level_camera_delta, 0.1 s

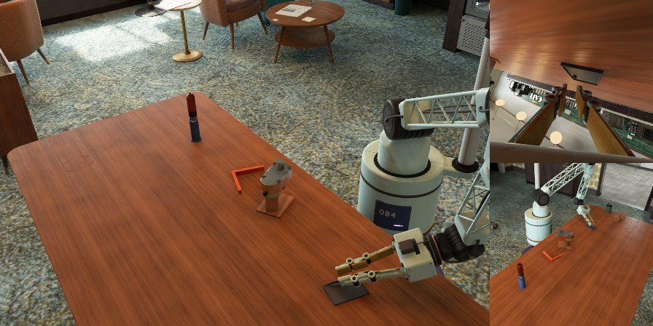R 228 1110 1009, -94 34 0, 6 16 -99, 24. Base. Camera 1161, -3 57 82, 100 6 0

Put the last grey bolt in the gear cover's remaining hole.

R499506501500500500495 B500500500
